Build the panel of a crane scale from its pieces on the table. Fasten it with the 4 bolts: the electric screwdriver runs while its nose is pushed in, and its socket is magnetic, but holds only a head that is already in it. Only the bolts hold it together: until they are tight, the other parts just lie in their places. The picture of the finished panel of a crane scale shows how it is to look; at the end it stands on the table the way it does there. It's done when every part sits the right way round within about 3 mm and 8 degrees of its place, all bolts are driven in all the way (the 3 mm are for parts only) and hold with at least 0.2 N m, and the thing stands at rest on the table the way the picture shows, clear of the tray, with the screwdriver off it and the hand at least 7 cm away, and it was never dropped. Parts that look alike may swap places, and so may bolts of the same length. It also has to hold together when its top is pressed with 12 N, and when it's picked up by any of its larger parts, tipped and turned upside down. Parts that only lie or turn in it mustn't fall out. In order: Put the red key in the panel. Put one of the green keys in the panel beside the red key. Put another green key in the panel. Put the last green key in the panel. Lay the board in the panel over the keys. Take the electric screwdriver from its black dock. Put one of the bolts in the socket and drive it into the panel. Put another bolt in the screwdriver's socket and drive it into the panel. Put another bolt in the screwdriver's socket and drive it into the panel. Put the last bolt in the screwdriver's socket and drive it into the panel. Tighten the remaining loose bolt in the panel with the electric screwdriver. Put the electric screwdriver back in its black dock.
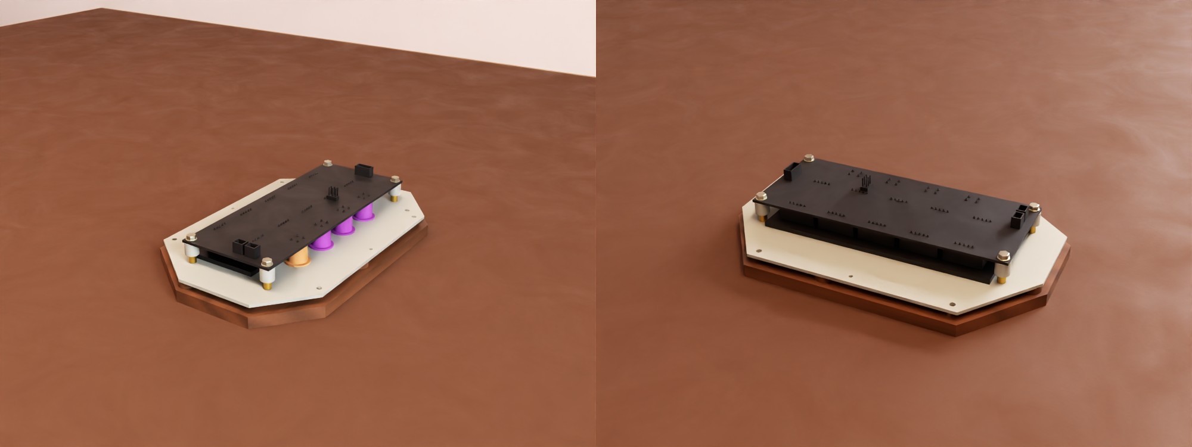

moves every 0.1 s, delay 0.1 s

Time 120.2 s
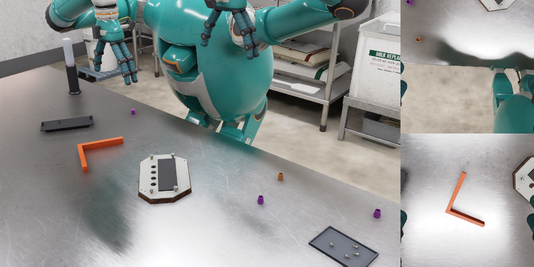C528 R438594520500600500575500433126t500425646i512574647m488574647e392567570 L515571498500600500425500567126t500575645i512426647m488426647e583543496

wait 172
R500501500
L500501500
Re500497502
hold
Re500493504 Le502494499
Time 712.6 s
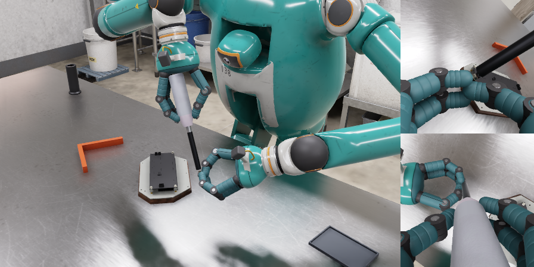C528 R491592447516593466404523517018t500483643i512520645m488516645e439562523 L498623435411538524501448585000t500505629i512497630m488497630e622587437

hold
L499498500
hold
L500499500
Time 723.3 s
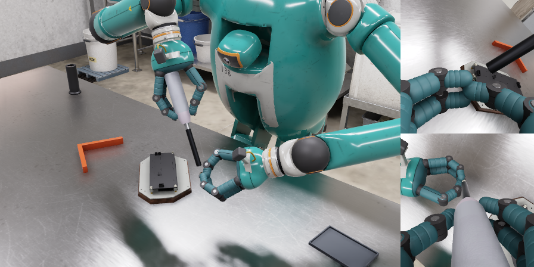C528 R489592450522590461404528510018t500483643i512520645m488516645e435565529 L498623436411538525501448585000t500505629i512496630m488497630e622588437

L499495502500501499500
L499496502
L499497502
L499497501
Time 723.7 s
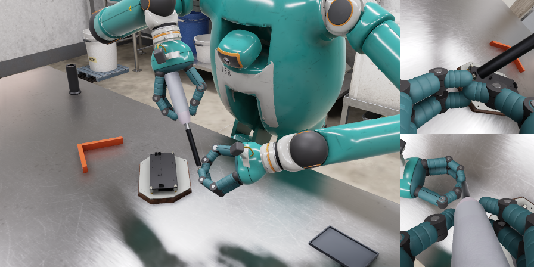C528 R489592450522590461404528510018t500483643i512520645m488516645e435565529 L497622437411539525502448585000t500505629i512496630m488497630e622586436

L499497501
L500498501
L501499501
hold
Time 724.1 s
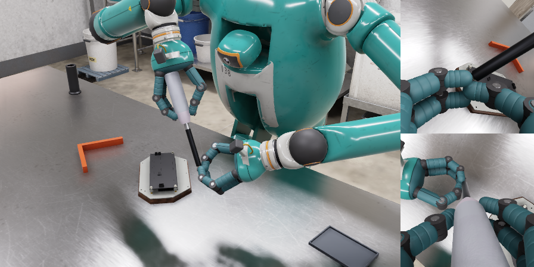C528 R489592450522590461404528510018t500483643i512520645m488516645e435565529 L498621437411539525502448586000t500505629i512496630m488497630e622586436

hold
L499501500500498501500
L498501501498494503500
L499501501497492504500
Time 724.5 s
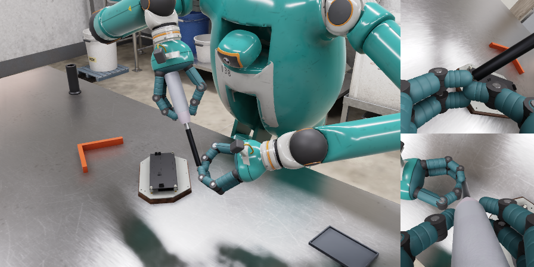C528 R489592450522590461404528510018t500483643i512520645m488516645e435565529 L497621437410537521499449586000t500505629i512496630m488497630e622585436

L500500501497492504500
L501500500499496502500
L501499498501503499500
L501499498503509496500
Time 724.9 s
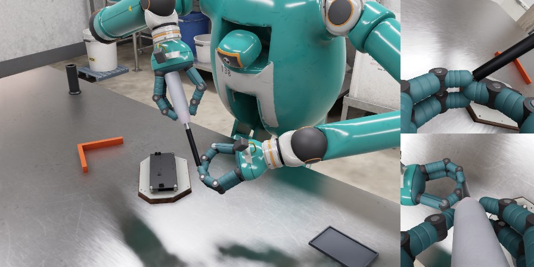C528 R489592450522590461404528510018t500483643i512520645m488516645e435565529 L497621437409536518498450587000t500505629i512496630m488497630e624585437

L500499500504513494500
L500499501505514493500
L500499501504511494500i500502499
L500500500502506497500
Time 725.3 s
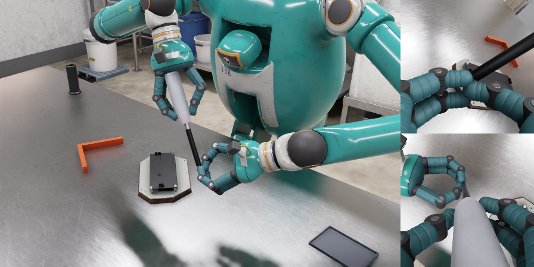C528 R489592450522590461404528510018t500483643i512520645m488516645e435565529 L498621437416542535507445583000t500504629i512496630m488497630e619587435

L500499500500499501500
L499499500498494503500
L499498501497492504500
Ri500473488 L500498501497493503500t500498499
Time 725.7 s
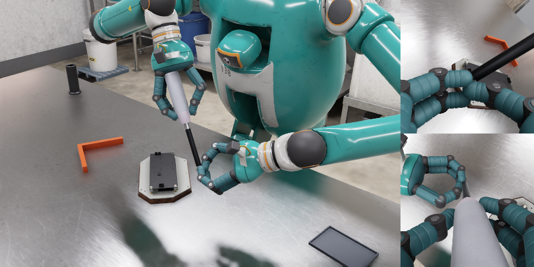C528 R489591450522590461404528510018t500483643i512520645m488516645e435565529 L497621437413540529504447585000t500504629i512496630m488497630e620587436

L500499501499496502500
Rt500526486 Li500503499m500503499
hold
hold
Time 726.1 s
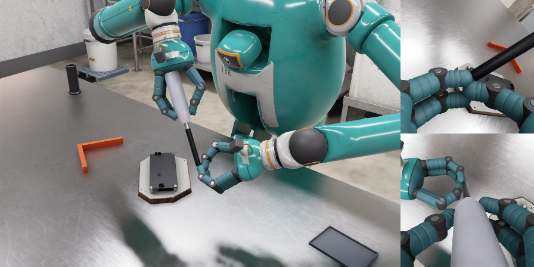C528 R489592450522590461404528510018t500483643i512520645m488516645e435565529 L497621437411538526502448585000t500504629i512496631m488497630e622586436

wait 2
Lm500502499
L500501500t500499499i500502499
L500502499
L501503498m500501499
L501505497i500501499
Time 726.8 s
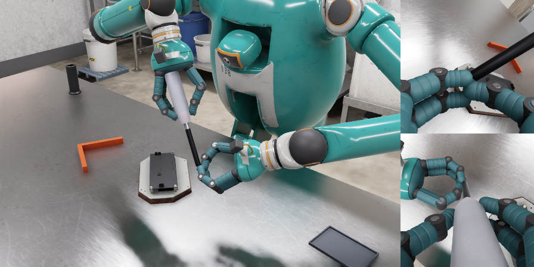C528 R489592450522590461404527510018t500483643i512520645m488516645e435565529 L497621437411538526502448585000t500505629i512497631m488497631e622587437

L502506497t500499500i500500499m500499500
L502507498i500501500m500501500
L501505498i500499500m500500499
L501504498m500500499
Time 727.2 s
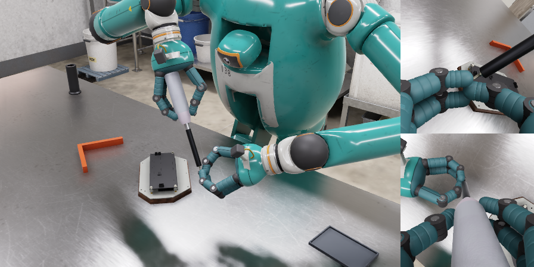C528 R489592450522590461404528510018t500483643i512520645m488516645e435565529 L498624436411538526502448585000t500505629i512497630m488496631e622589438

L501502499
Lm500501500
hold
hold
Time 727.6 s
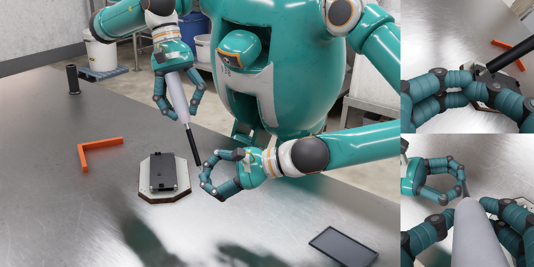C528 R489592450522590461404528510018t500483643i512520645m488516645e435565529 L498624436411538526502448585000t500505629i512496630m488496631e622589438

hold
hold
hold
hold
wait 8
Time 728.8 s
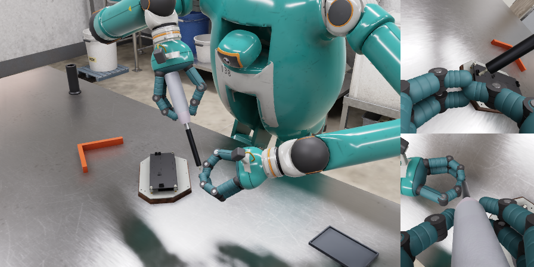C528 R489592450522590461404528510018t500483643i512520645m488516645e435565529 L498624435411538526502448585000t500505629i512496630m488496631e622589438

hold
hold
hold
hold
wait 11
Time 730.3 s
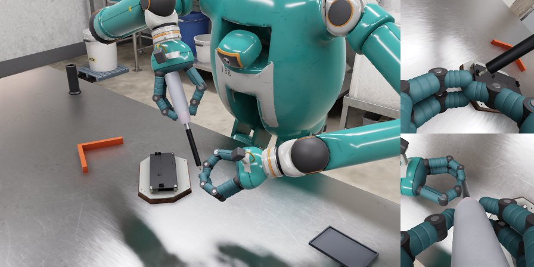C528 R489592450522590461404528510018t500483643i512520645m488516645e435565529 L498624436411538526502448585000t500505629i512496630m488496631e622589438

hold
R500499501 L501500500499500499500t500499499i500501500m500502499
R497498506501499501500e496495504 L506500498499499496500t500495497i500504498m500505497
R492497513502497503500 L513499497499499491500t500494495i500506497m500506496
R486496523505495506500 L524497495498499483500t500493495i500506497m500507496
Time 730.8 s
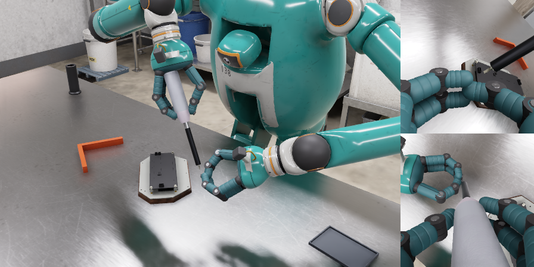C528 R488591452521591463404526509018t500483643i512520645m488516645e434564531 L501624435414544525498449586000t500503628i512498629m488497630e623584436

R483499532507493508500 L532496493496499477500t500495497i500503498m500505497
R479503537508491510500 L537494491496498474500t500499498i500499499m500502498
R477509539510490510500 L540493491496497472500t500503501i500496501m500498500
R477512538511490510500 L541491491495496471500t500511502i500489502m500491501
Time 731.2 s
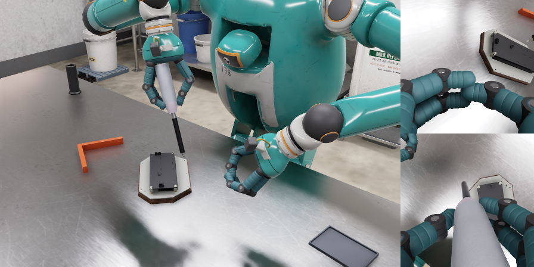C528 R479593468512596476401512499018t500482643i512520645m488516645e428561538 L517623431435574519478458588000t500504628i512498629m488496630e626560431

R478514538510491509500 L541490491494496471500t500506502i500493502m500495501
R479514538510491509500e488493521 L540489491494496471500t500509501i500491501m500492500
R479513538510490509500e488483521 L539489492494497471500m500495500
R480513536510491509500 L537490493495497473500
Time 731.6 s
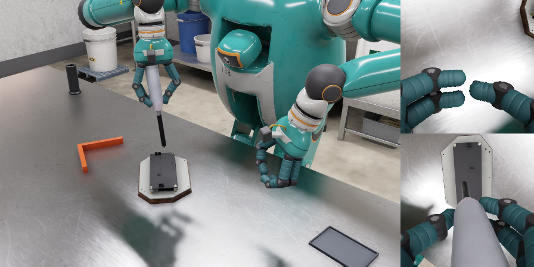C528 R470599485501600491401500486018t500482643i512520645m488516645e423557547 L535619427470595507459481589008t500513629i512488630m488488630e625549430

R482514532509492508500 L533493494495497475500
R489513522506495505500 L524495495496497480500
R494511511503497503500e498500506 L515496497497498487500
R498507503 L507498499499500493500
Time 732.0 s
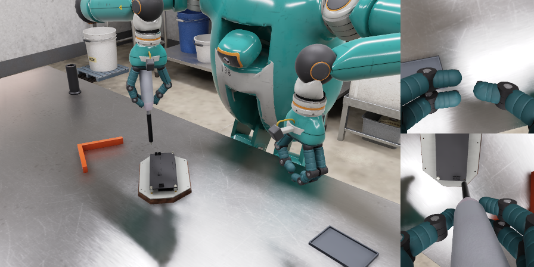C528 R464605495493600500403493477018t500482643i512520645m488516645e421557552 L547616424498600500452499588011t500515629i512487631m488487631e622547429

hold
L500501500
hold
hold
hold
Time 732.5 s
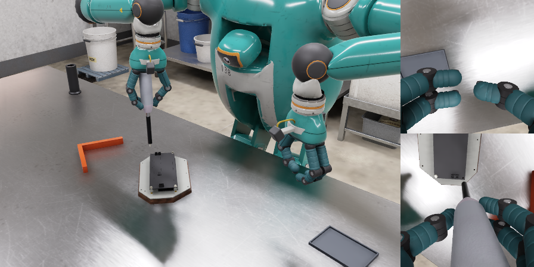C528 R464606495493600500403493477018t500482643i512520645m488516645e421557552 L547616424500600500453500588011t500515629i512487631m488487631e621548428

hold
hold
hold
hold
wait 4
